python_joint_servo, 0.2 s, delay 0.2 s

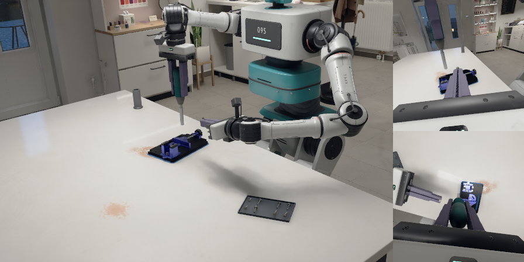R joints 103 9 -88 72 -79 98 49, 500 -14 262, 0 -1 -100, 26 -97 1, 35. L joints 31 44 -41 91 -51 61 -82, 451 58 155, 0 -98 -19, -100 0 2, 3. Torso joints 342. Base. Camera 1173 1240 703, -46 -80 -38, -85 52 -6
right.servo_j([1.798, 0.159, -1.539, 1.254, -1.381, 1.712, 0.848])
right.gripper.move(0.035)
left.servo_j([0.539, 0.764, -0.721, 1.596, -0.890, 1.069, -1.428])
left.gripper.move(0.003)
torso.move(0.342)
base.move(0.000, 0.000, 0.000)

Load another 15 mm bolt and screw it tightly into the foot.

right.servo_j([1.878, 0.083, -1.480, 1.276, -1.305, 1.775, 0.972])
right.gripper.move(0.025)
left.servo_j([0.530, 0.753, -0.714, 1.597, -0.890, 1.064, -1.456])
left.gripper.move(0.000)
